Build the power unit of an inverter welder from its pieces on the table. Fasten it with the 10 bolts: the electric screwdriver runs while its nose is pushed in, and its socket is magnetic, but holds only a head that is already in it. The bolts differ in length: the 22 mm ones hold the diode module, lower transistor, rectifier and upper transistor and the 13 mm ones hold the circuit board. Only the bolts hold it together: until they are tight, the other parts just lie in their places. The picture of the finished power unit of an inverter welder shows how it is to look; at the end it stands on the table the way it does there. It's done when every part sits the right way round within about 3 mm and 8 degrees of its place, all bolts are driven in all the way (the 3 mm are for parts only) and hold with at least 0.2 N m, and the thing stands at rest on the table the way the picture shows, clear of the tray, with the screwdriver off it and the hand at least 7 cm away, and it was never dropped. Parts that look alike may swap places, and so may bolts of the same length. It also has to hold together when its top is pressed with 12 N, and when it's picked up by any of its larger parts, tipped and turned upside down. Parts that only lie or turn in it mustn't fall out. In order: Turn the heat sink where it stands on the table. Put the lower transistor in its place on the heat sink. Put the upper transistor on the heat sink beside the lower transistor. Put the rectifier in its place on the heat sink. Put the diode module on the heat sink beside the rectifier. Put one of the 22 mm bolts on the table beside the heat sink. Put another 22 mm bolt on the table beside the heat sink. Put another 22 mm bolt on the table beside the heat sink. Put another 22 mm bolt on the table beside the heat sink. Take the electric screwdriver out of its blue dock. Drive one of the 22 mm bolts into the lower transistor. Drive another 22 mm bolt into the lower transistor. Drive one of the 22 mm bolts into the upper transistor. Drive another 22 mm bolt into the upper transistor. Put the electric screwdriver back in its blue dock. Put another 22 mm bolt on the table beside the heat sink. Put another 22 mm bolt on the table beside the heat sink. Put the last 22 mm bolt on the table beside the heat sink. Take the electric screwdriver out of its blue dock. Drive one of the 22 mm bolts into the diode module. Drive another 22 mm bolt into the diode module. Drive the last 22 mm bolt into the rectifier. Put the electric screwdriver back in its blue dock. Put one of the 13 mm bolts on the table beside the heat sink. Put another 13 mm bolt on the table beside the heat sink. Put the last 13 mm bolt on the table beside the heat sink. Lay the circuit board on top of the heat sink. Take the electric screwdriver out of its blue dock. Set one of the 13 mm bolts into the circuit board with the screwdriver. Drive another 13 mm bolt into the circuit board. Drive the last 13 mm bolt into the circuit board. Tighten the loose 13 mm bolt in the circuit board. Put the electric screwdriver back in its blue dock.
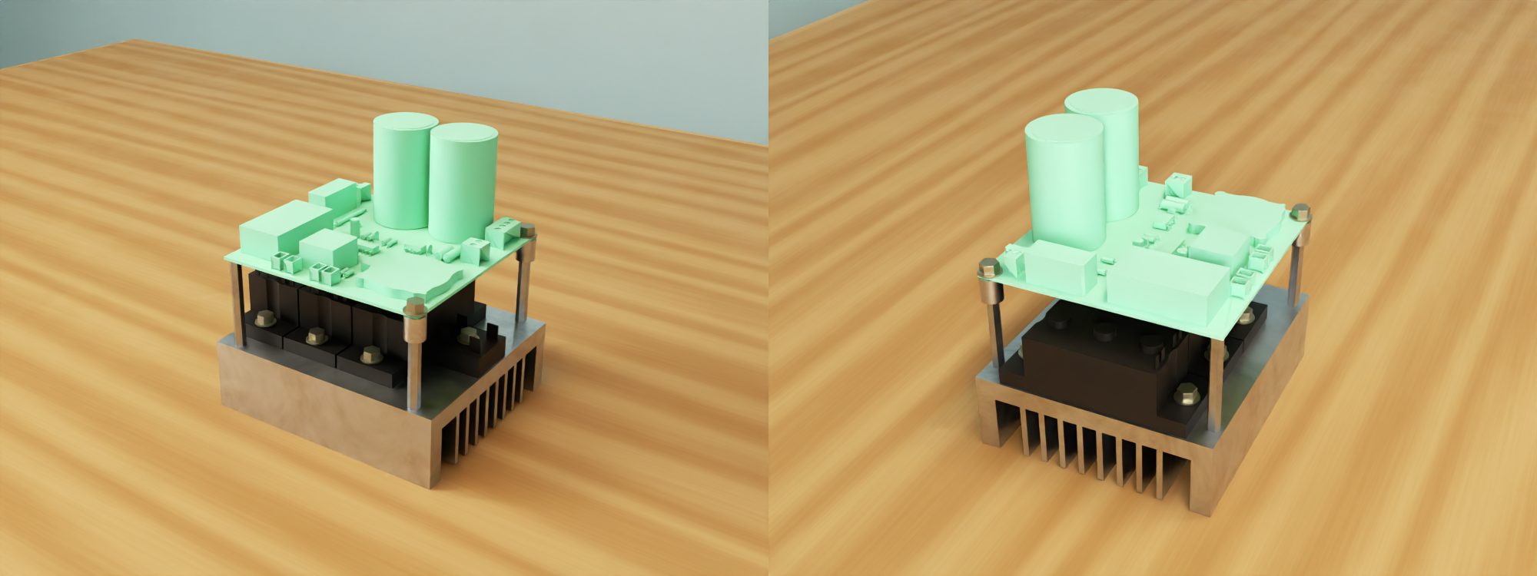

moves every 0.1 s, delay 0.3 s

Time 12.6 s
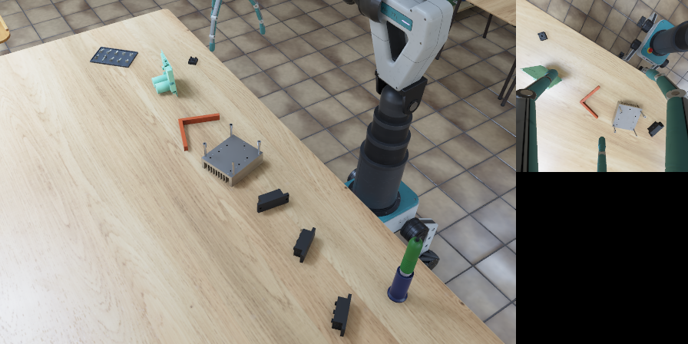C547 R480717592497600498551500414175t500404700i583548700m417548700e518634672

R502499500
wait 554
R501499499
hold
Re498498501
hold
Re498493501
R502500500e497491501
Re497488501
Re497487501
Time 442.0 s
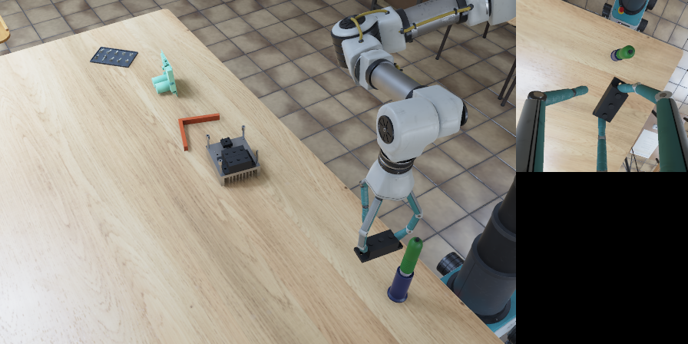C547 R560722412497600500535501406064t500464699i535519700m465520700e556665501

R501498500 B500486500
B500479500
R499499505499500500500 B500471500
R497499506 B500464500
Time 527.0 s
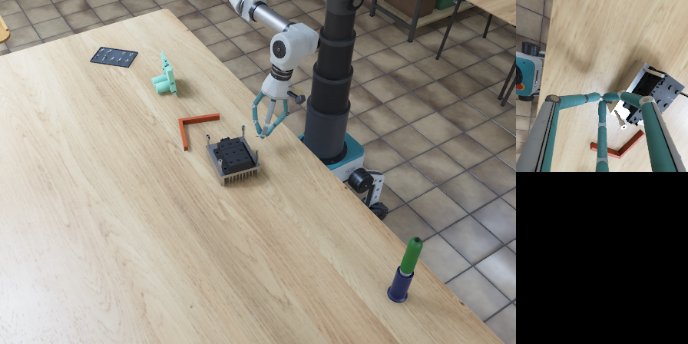C547 R507775545478597495408478467006t500490698i508505698m493505698e481697633

R499503499
R497508499
R493514498m502497499
R490520497501499501500
R490522496
R492522497m502498499
R495519497
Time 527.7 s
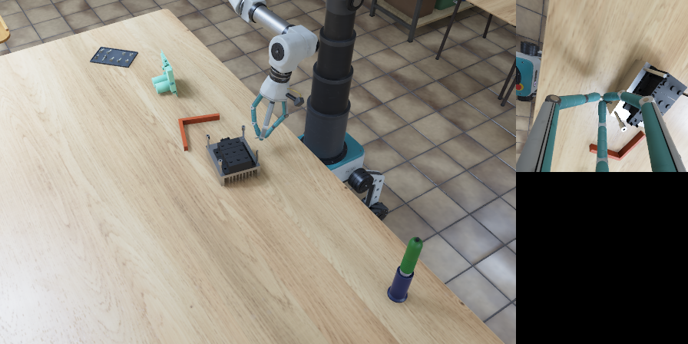C547 R506777545478597495408478467006t500490698i508505698m493505698e482697633

R496515499e502501500
R498510499499500500500
R499506500
hold
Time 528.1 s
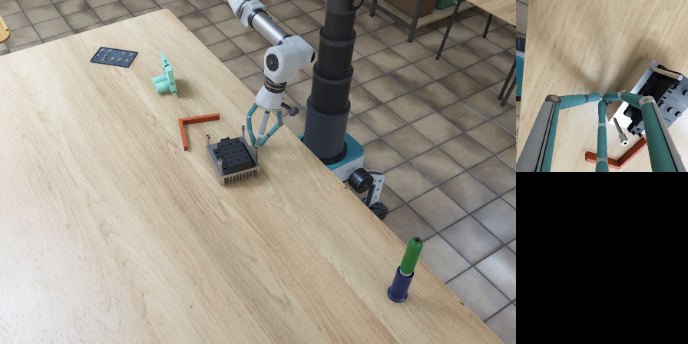C547 R502785544478597496409478466006t500490698i508505698m492505698e483699633

hold
hold
hold
hold
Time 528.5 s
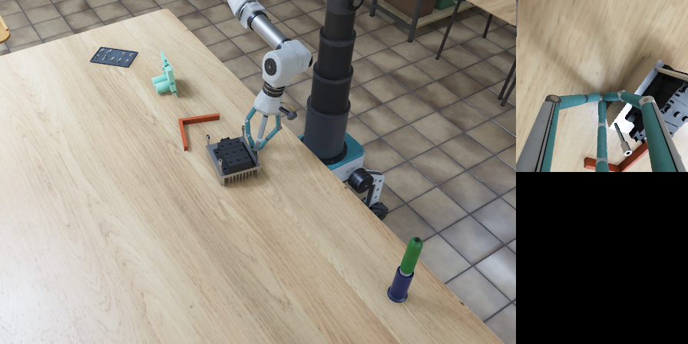C547 R502788544478597495409477466006t500490698i508505698m492505698e484699633

hold
Rt500502499
Rt500501500i499499500m501499500
Rt500499500i501500500m499500500
Ri501501500m499501500
Rt500498500i502501500m498501500
Rt500497500i502501500m498501500
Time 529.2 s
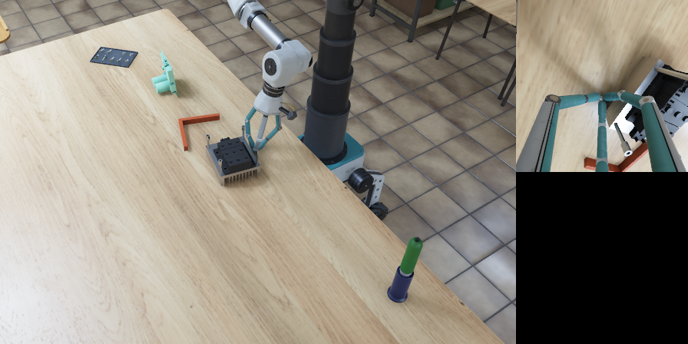C547 R502788544478597495409477466007t500490698i508505698m492505698e484699633

Rt500495501i503502500m497502500
Rt500494501
Ri502501500m498501500
Rt500495501
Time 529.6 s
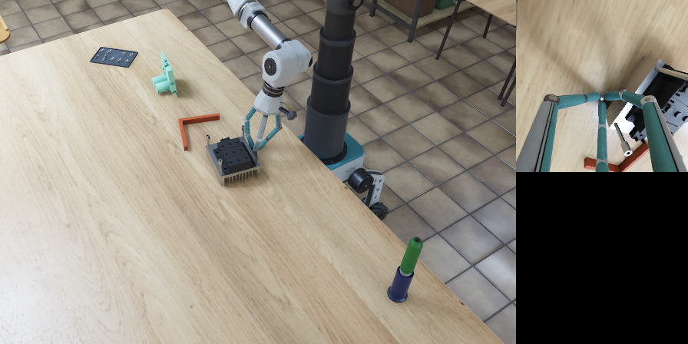C547 R502788544478597495409477466011t500488698i510506698m490506698e484699633

Rt500495501
hold
hold
Rt500496501
hold
Rt500496501
hold
hold
hold
Rt500496502
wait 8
Rt500495501
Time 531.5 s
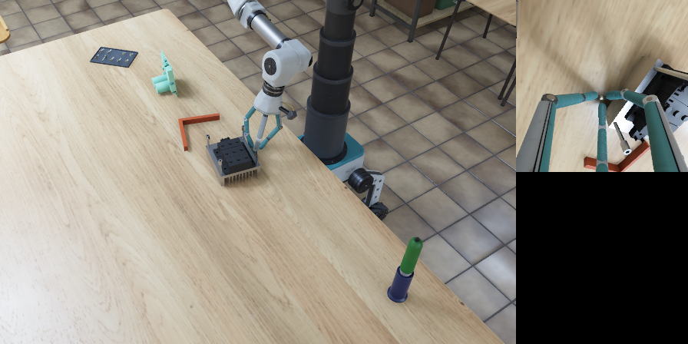C547 R501787544478597495409477466017t500484698i513508698m488508698e483699633

hold
hold
hold
hold
hold
hold
hold
hold
hold
Rt500496502
hold
hold
Rt500496501
hold
hold
hold
hold
hold
hold
hold
hold
hold
hold
hold
hold
hold
hold
hold
hold
Rt500495501
hold
hold
R502501500
hold
Rt500496501
hold
hold
hold
hold
hold
hold
hold
hold
hold
Rt500496502
hold
hold
hold
hold
Rt500495501
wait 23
Rt500496502
R502499500
R502497500
R503490500
R503482500
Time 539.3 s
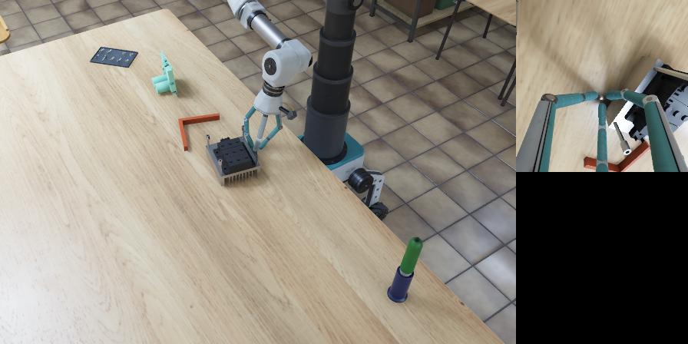C547 R502787544478597495409477466017t500485698i513508698m488508698e483699633

R503470500t500501499i501500500m499500500
R503461501i502501500m498501500e488488498
R502453503500501500500i502501501m497501501
R498450505500503500500i502501501m498501501
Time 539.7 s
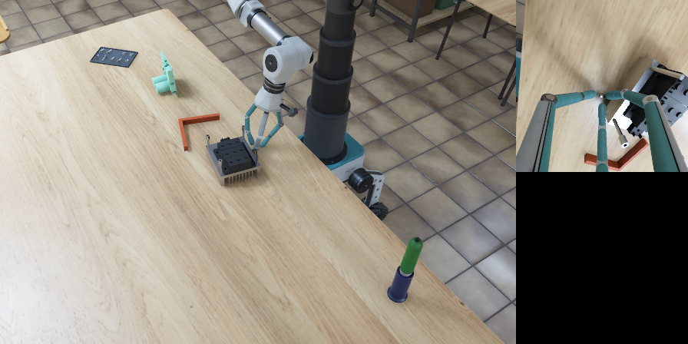C547 R502784544478597495409477466020t500481700i513508698m488508698e483698633

R490452511500506499500
R483458518499509498500m499501500e479490515
R473468526499513498500
R464478533498517497500
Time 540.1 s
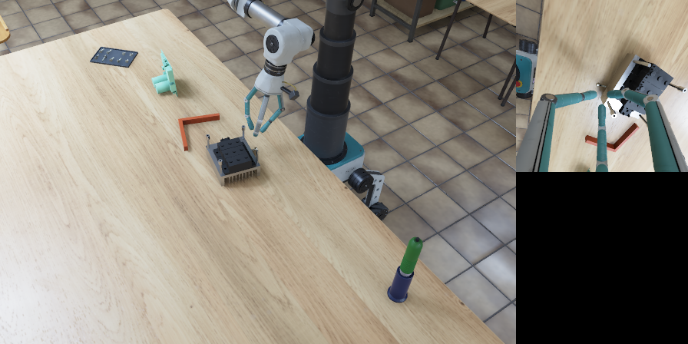C547 R502769545478597495408477468022t500482699i515509699m485509699e479695633

R458486539498520497500
R454490542497522496500t500499500i499499500m501500500e477502549
R452492543497523496500t500500501i501500500
R451493543497523496500t500499500i500499500m500499500
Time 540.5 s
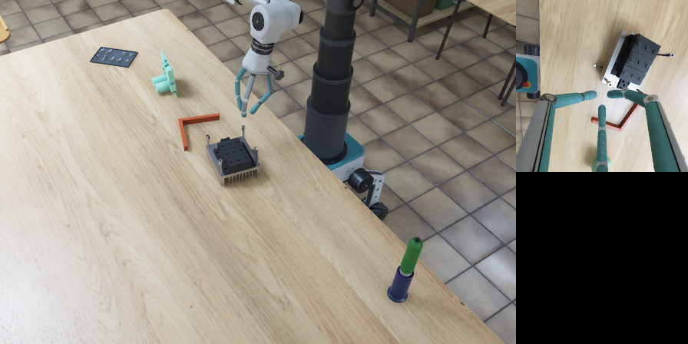C547 R493759554480598496404480483023t500482699i515509699m484509699e471693641

R452494544498523496500t500504499i494497498m505497498
R453493543498523497500t500501500i499500500m500499500e486497550
R453493543498523497500i501501501
R453493543498524497500i502501501m498501501
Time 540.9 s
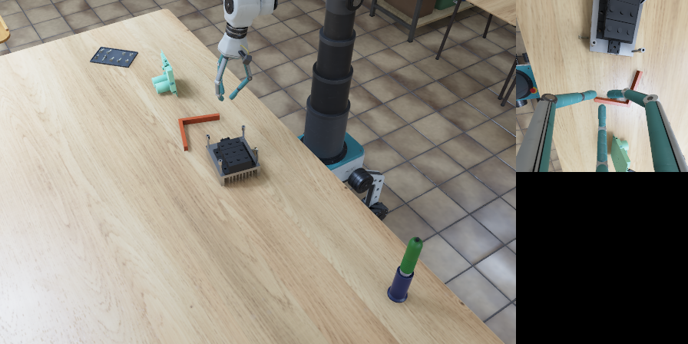C547 R477756568484599497402485509023t500482699i515508699m485509699e464694659

R452493544498524497500i501500500e491492548
R452494545499523497500i499500500
R452494545499523497500t500501500i500501500m501500500
R452495544499523496500i500500501
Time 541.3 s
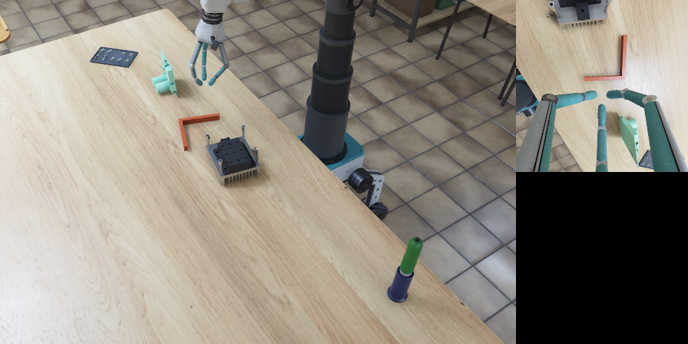C547 R461754583488599498407489536021t500483699i514508700m485508699e460693675

R452496543499524497500i501500500
R452497543499524497500t500501500i499499500e498487538
R452497543499523497500
R452497543499523497500m501499500
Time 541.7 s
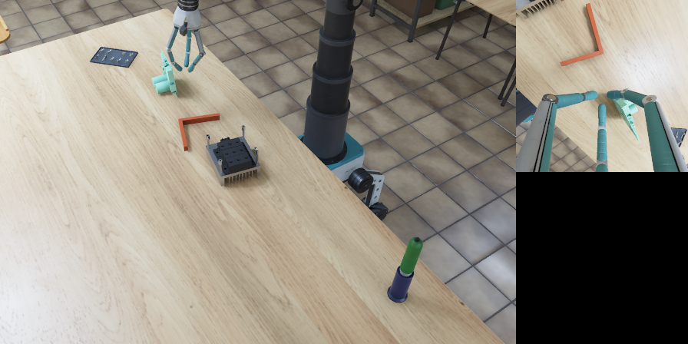C547 R444753598492600499420494560020t500484699i514508700m486508699e459690690

R453499544499523497500
R453499544499524498500
R452499544500524498500
R452499544500524498500i499499500e498487519
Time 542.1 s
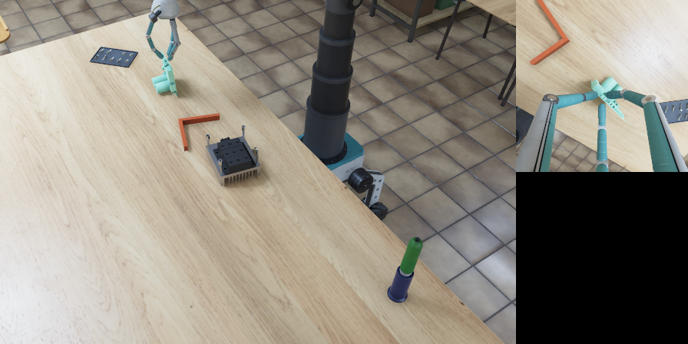C547 R428752613495600499439498579018t500485699i513508700m487508699e458686702

R452501543500523498500t500504499i494496498m505497499
R454504542500523498500t500501500i499500500m500500501
R456511541500522498500i501501500
R458518539500521498500i503502501
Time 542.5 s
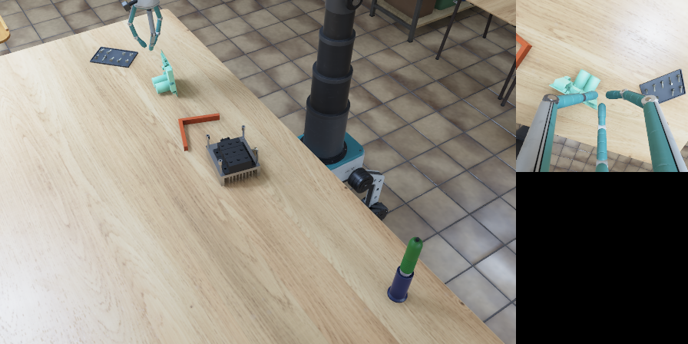C547 R412753628498600500463500593017t500485699i512507700m487507699e459683710

R459527537500519498500
R461532536500519499500
R464536534501518499500
R467536532501517499500
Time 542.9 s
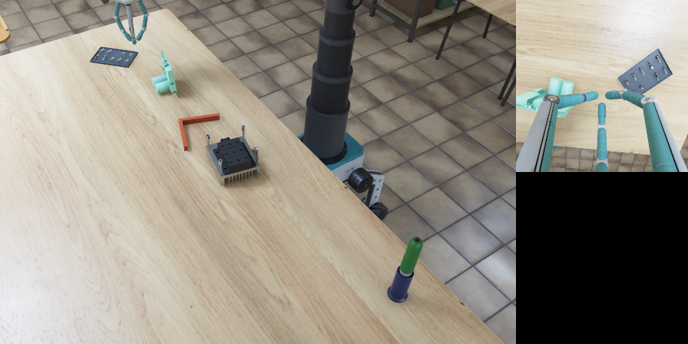C547 R396757641502600500488501599016t500486699i512507699m487507700e458681712

R472532527501514500500e496504481
R477527521501512500500
R484518516501508501500
R491512510501505501500
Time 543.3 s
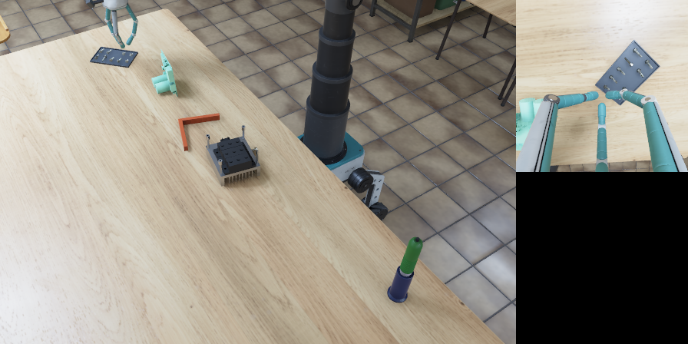C547 R384769653504600499509500600016t500486699i512507700m487507700e458683708

R496505506500503501500
hold
hold
hold
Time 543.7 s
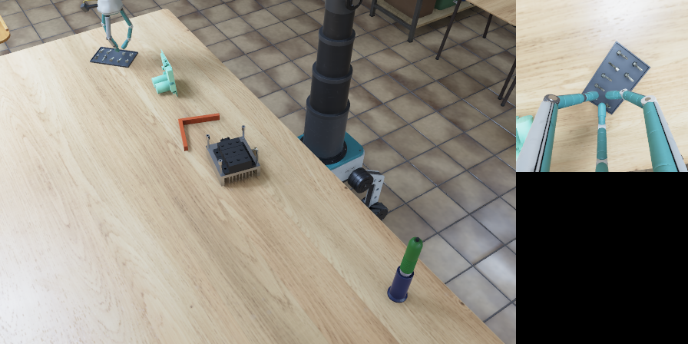C547 R378776658504600500518499598016t500486699i512507700m487507700e457684703

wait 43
R500499499
R497502498500501500500
R492506496500502500500
R486511494500504500500
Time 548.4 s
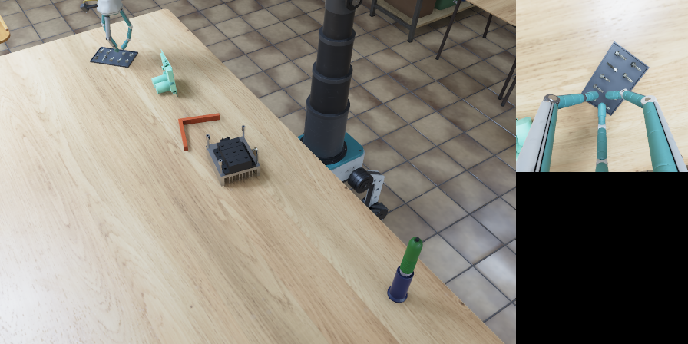C547 R378777659504600499519500598016t500486699i512507700m487507700e457684703

R482515493500505501500
R484516493501505501500
R489514495
R495511497
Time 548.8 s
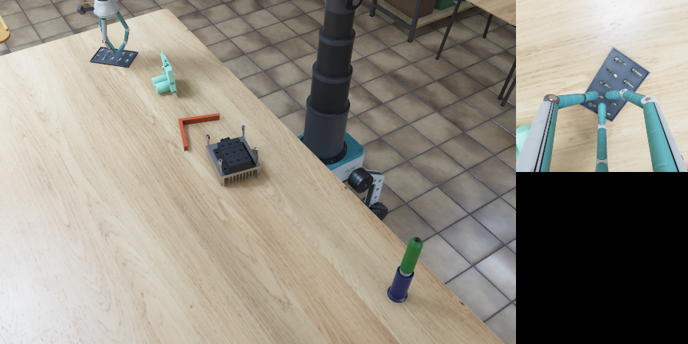C547 R374780657505600499522500598016t500486699i512507700m487507700e456684698

R500508499
R502504500
R503502501
hold
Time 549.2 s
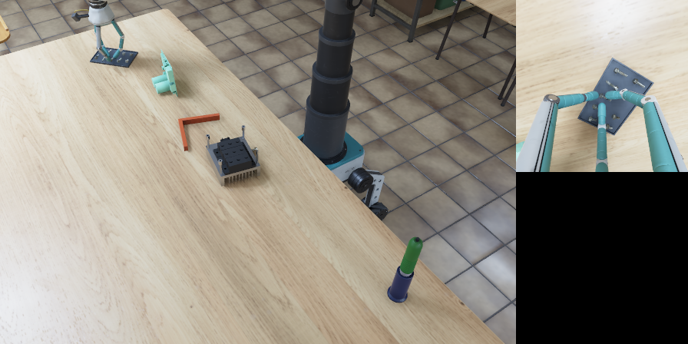C547 R370785656504600500525499597016t500486699i512507700m487507700e454683685

R503499500
hold
Ri499499500m502499499
Rt500504499i494496498m507496498
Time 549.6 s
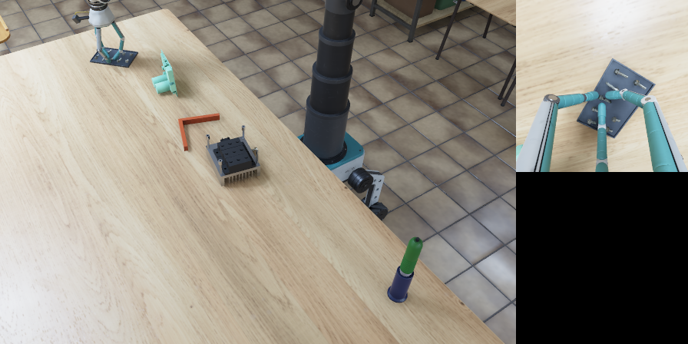C547 R370786656504600500525499597016t500486699i512507700m487507700e454683683

Rt500505499m507496498
Ri495497498m505497498
Rt500503499i496498499m504498499
Rt500503499m503498499
hold
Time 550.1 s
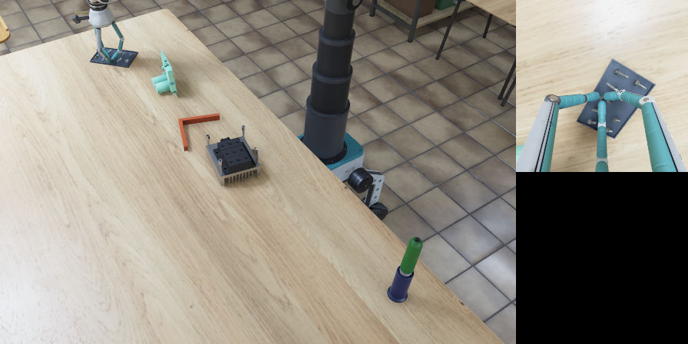C547 R369786656504600500525499597006t500489699i508504698m493504698e454683683

R503498501t500503499i498498499
R503498502
hold
R504498502
R504498502
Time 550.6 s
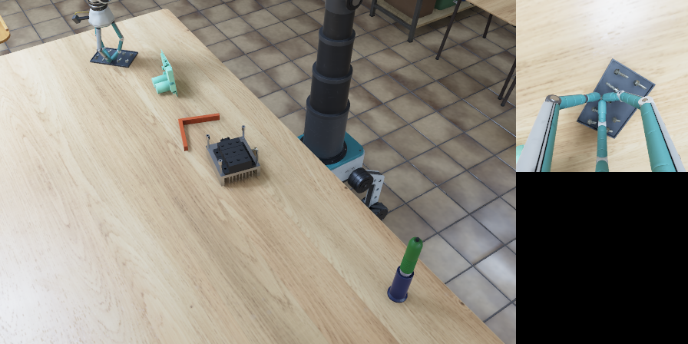C547 R369786656504600500525499597004t500489699i506504698m494504698e454683683

Rm502497499
R503499501
hold
R503500500
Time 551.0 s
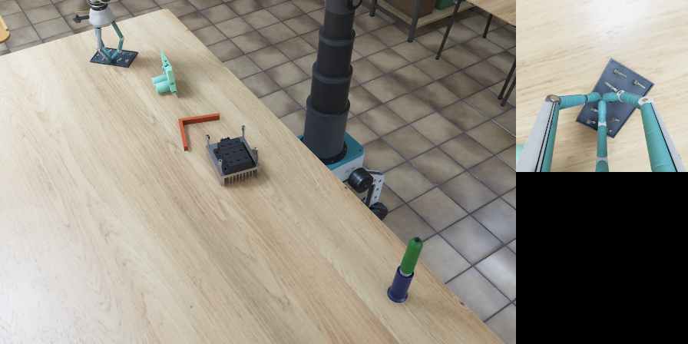C547 R370786657504600500525499597004t500489699i506504698m494504698e454684683

R503501500t500502500i499499500m501499500
R503502500t500500501i500500501m500500501
R503502500t500499500i501500500m499500500
Rt500499499i502501499m499501499
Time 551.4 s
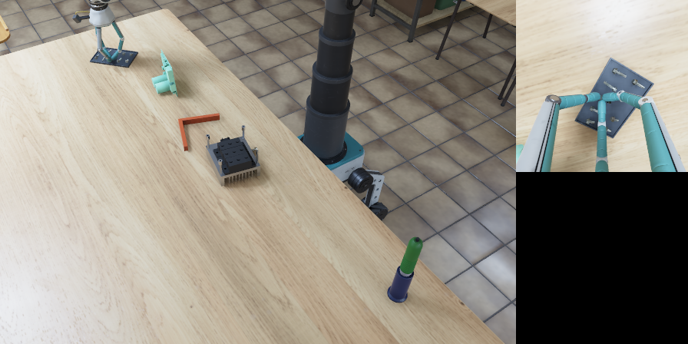C547 R370786657504600500525499597004t500489699i506504698m494504698e454684683

R503501500t500498499i501500499m499500499
Ri501500500m499500500
Rt500498501
hold
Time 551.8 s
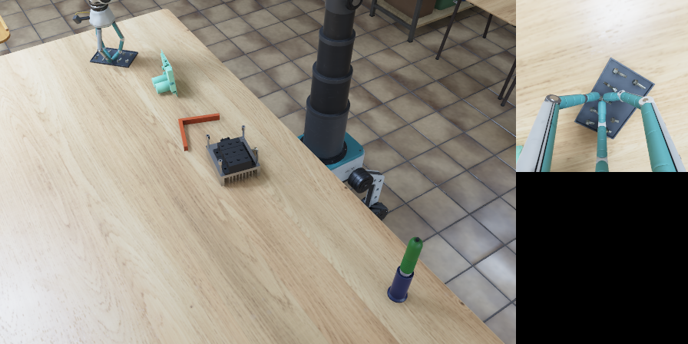C547 R370787657504600500525499597007t500488698i507505698m492505698e454684682

hold
hold
Rt500495502i503501502m497501502
Rt500500501i498499500m502499500
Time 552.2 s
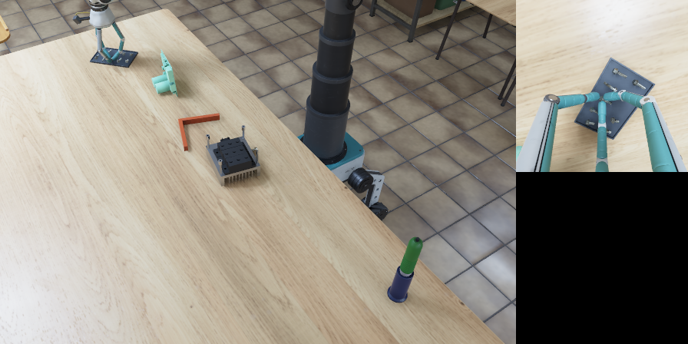C547 R370787657504600500525499597008t500488698i508505698m492505698e454684682

R503499500t500502500i497498499m504498499
Ri496497499m504497499
Rt500503499
Ri496498499
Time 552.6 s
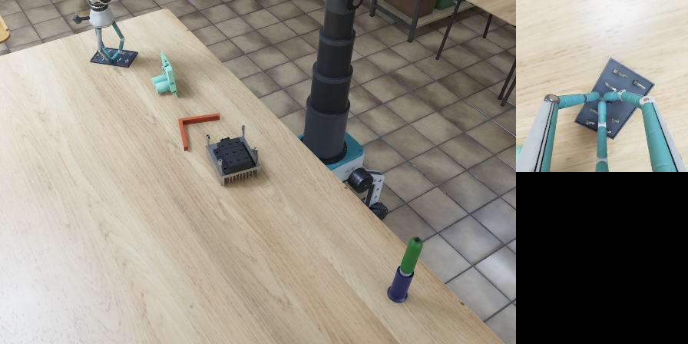C547 R370787657504600500525499597008t500488699i508505698m492505699e454684682

R504500501
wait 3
Rm503499499
hold
hold
